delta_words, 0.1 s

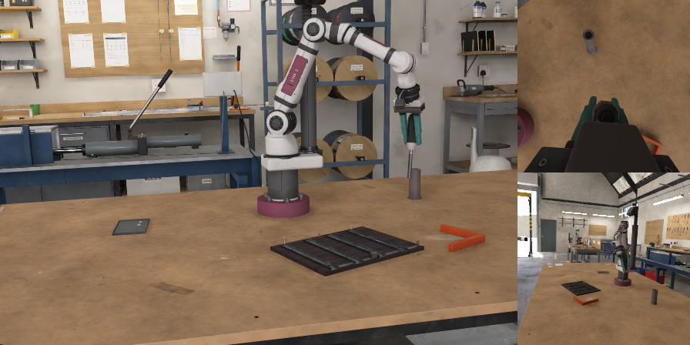R 460 216 1653, 18 94 27, 81 1 -59, 27. Camera 447, -1 18 98, 100 3 0

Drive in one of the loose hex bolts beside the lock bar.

R left 12 down 2 near 35 tipnear 1 cw 6 close 27
